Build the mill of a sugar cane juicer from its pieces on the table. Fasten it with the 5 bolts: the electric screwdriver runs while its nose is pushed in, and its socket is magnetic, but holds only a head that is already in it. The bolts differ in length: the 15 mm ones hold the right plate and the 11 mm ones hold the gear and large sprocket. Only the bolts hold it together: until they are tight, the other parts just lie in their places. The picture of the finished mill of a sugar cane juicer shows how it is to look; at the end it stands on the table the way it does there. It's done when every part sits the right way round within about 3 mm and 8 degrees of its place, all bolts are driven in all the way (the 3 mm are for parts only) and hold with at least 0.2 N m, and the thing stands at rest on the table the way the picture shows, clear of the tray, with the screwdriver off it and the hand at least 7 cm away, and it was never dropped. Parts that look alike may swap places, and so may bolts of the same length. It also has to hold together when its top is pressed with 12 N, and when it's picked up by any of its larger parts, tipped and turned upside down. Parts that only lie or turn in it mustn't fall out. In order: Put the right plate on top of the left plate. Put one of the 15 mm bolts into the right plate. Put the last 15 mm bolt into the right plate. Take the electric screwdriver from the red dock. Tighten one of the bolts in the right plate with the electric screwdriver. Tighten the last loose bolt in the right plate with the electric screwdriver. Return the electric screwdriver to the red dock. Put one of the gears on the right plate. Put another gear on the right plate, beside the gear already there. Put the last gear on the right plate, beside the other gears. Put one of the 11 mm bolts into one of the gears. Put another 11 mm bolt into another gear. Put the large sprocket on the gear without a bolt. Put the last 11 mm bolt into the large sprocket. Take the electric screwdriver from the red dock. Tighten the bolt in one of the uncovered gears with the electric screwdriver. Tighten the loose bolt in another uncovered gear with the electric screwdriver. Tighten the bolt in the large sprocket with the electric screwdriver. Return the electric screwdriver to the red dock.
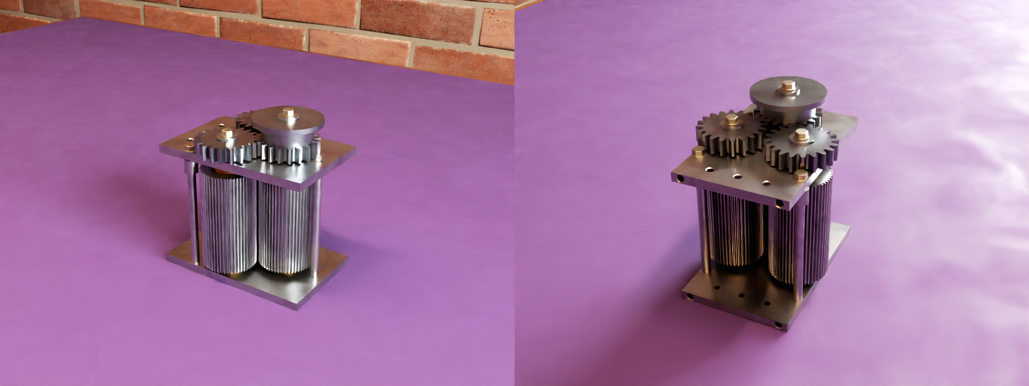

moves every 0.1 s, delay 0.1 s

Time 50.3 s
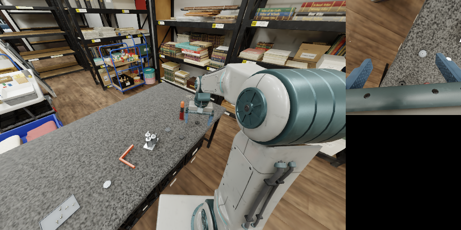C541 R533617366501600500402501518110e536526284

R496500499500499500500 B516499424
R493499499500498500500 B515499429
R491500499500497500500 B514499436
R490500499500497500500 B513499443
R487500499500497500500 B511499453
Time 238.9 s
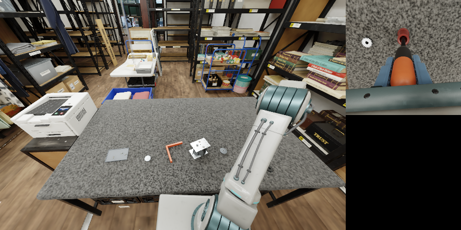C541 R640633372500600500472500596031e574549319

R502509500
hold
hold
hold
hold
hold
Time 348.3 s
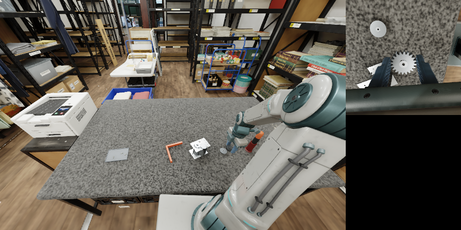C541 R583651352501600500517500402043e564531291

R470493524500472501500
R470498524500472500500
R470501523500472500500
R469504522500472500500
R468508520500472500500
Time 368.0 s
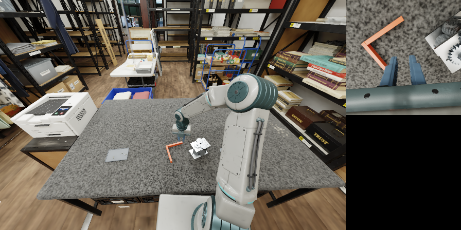C541 R510663372501600500599499484019e551543321

R447507494500497500500
R447507494500497500500
R446507493500497500500
R447508494500497501500
R447508495501497501500
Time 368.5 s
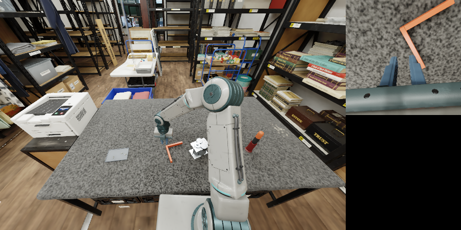C541 R482667368501600500599499489019e536548328

R447508495501497501500
R447507494500497500500
R447506493500497500500
R448506493500497500500
R448507495500497501500
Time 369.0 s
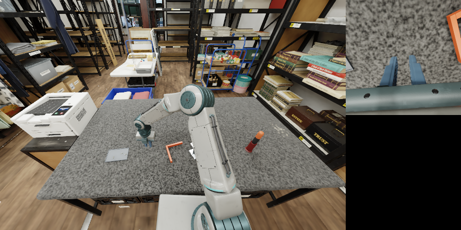C541 R455670366501600500600499494019e519556334

R447508498500496501500
R447509498
R447509495501497500500
R446509493501497500500
R445508494500497501500
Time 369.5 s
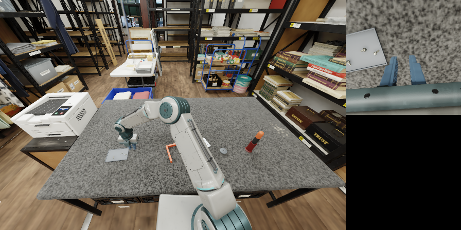C541 R427675363501600501600499500019e500569337

R446507495500497501500
R448506495500497501500
R452508494501497500500
R458512494501497500500
R470520496
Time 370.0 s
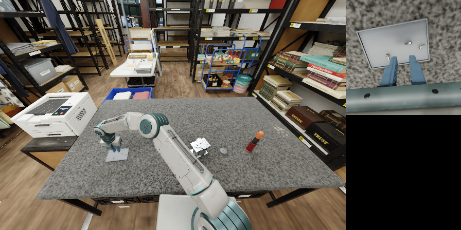C541 R401679361501600501600499505019e480585333

R481524498500499501500
R491523499
R497517499
R500509500
hold
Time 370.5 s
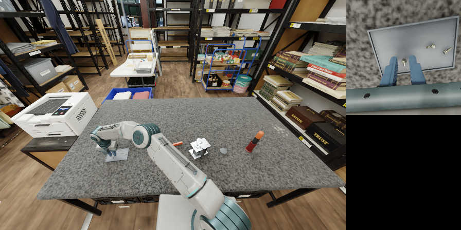C541 R394689359500600500600500507019e471598331

R500500500
hold
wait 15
R500502500
R501506500
R501508500
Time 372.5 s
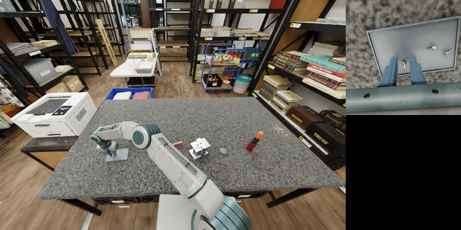C541 R394690359500600501600500507019e471599331

R501506500
R500503500
R500502500
R500502500
R500502500
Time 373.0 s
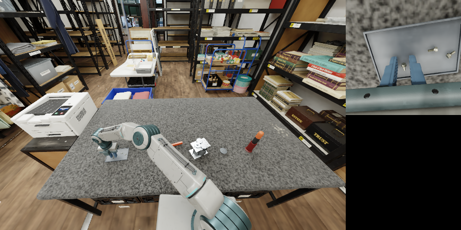C541 R394692359500600501600500507019e471600331

hold
hold
hold
hold
R500502500500499500481
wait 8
Re496496495
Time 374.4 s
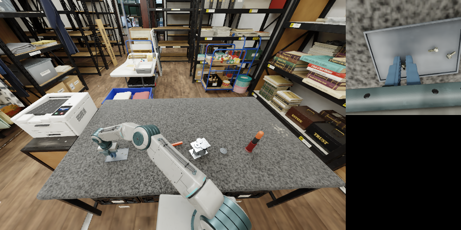C541 R394692359500600500600500508008e471600331

hold
hold
hold
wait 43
R501498500
R501491500
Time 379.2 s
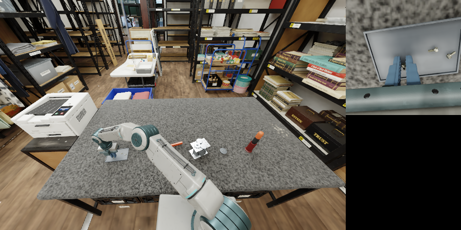C541 R394693359500600500600500508008e470599330

R503481500501503500500
R507473499502506500500
R513473500503512500500
R522479501505519499500
R529486502507525499500
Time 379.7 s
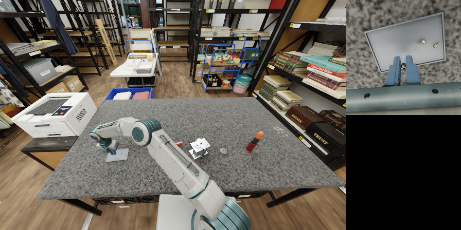C541 R398683359500600504600500495008e473590329

R532489501508528498500
R533491501507529497500
R533494501507529496500
R533495502507529496500
R534495501506529495500
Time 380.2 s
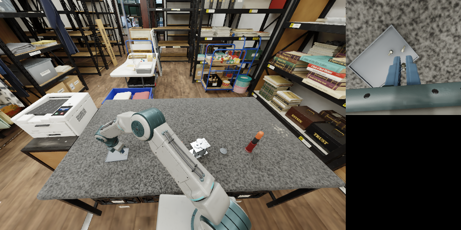C541 R414678360509598515586500448008e478573323

R534494501506529494500
R532493502505529493500
R531493501504529493500
R531493501504529493500
R532493500503528492500
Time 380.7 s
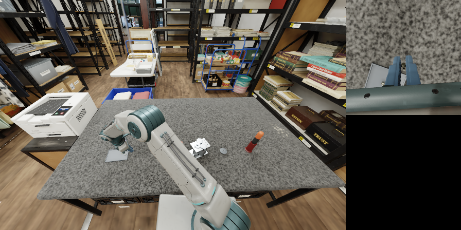C541 R433674361529595515544500410008e478567318

R533494500502528492500
R534495502502529492500
R534495503501529492500
R533494503500529491500
R532493502499529491500
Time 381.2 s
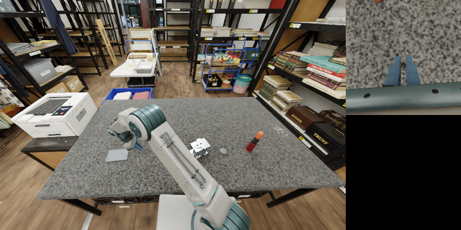C541 R449672362544590500499500400008e479566319

R532493502498529492500
R532494503497529493500
R532495504497529493500
R532495503496529493500
R533494502495528493500
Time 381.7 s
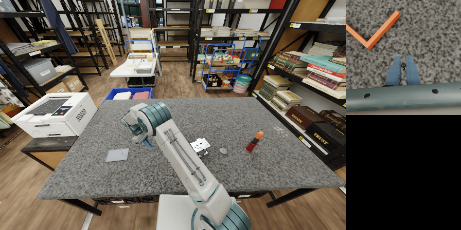C541 R465669363549582472450500414008e484569325

R534494502494528494500
R534494503494529494500
R533493503493529495500
R532492503493529496500
R532492502493529497500
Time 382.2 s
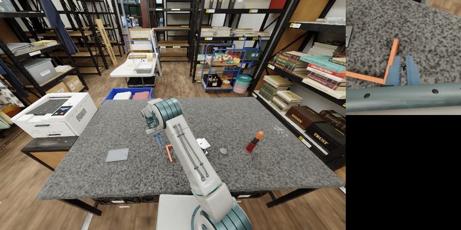C541 R484665364532572439411500454008e497571336

R531491501492529497500
R531491501492529498500
R531492501492529499500
R531493501492529500500
R530493502492529501500
